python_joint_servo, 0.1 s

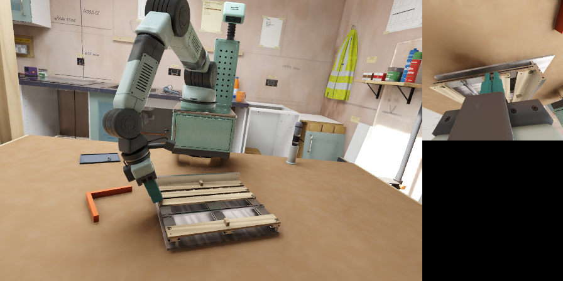R joints 18 60 -4 94 31 45 27, 447 -127 811, -12 38 -92, -96 -29 1, 6. Camera 1062 -43 1160, -96 8 -27, 5 99 11
arm.servo_j([0.322, 1.047, -0.063, 1.649, 0.540, 0.792, 0.469])
arm.gripper.move(0.006)

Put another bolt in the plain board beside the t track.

arm.servo_j([0.322, 1.048, -0.063, 1.648, 0.540, 0.792, 0.469])
arm.gripper.move(0.000)
